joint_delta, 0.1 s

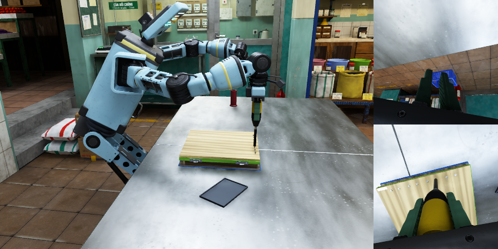R joints 112 57 -58 62 -107 109 16, 569 -544 183, 0 0 -100, -26 -97 0, 37. L joints 132 16 -110 42 -100 73 -112, 775 293 175, 40 34 -85, -64 77 0, 13. Torso joints 343. Base. Camera 215 -1663 563, 7 94 -34, 100 -8 -3

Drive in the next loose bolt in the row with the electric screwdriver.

R491501500500501491500463 L499498500497500500499500 B500500500
